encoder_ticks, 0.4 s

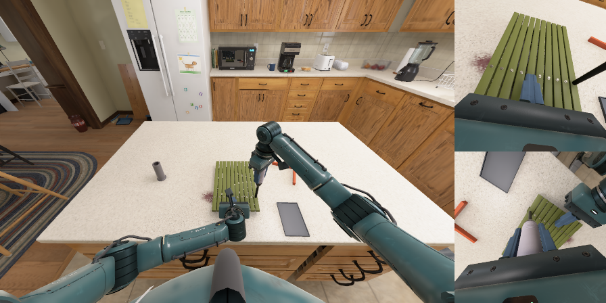R joints 52 17 -44 80 46 -109 -5, 523 -130 173, 0 0 -100, -71 71 0, 34. L joints 33 8 -77 83 -22 -71 -96, 500 -25 50, 83 0 -56, 0 -100 0, 0. Torso joints 455. Base. Head 0 39. Camera 113 0 634, 78 0 -63, 0 -100 0
2635,2236,1547,2958,2566,803,1991,34,2423,2140,1168,2994,1801,1239,953,0,455,0,0,2048,2049,2490

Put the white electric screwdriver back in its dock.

2609,2212,1597,2958,2515,781,1962,0,2422,2138,1167,2986,1809,1241,950,0,454,0,0,2048,2047,2490
